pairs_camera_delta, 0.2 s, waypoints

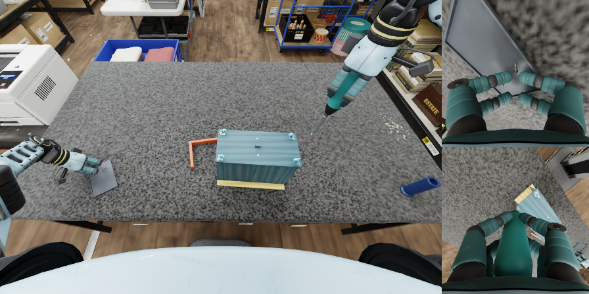R 288 -124 427, 0 51 86, -71 61 -36, 8, tips 21 -12 129, 19 13 129, -19 7 128, -19 -9 128. L -523 96 754, 34 41 85, -93 1 37, 7, tips 19 12 109, 19 -12 110, -19 -12 109, -19 12 109. Base. Head 0 58. Camera 1455, 0 -53 -85

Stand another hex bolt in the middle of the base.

R: position x=+0 y=+0 z=-1 grip=-8 thumb thumb_x=-2 thumb_y=+22 thumb_z=-12 index index_x=+0 index_y=-34 index_z=-22 middle middle_x=+0 middle_y=-28 middle_z=-21 ring ring_x=+0 ring_y=+30 ring_z=-21 | L: position x=+0 y=+0 z=+0 grip=-7 thumb thumb_x=+0 thumb_y=-5 thumb_z=+0 index index_x=+0 index_y=+5 index_z=-1 middle middle_x=+0 middle_y=+5 middle_z=+0 ring ring_x=+0 ring_y=-5 ring_z=+0 | base forward=+0 left=+0 turn_left=+0.0
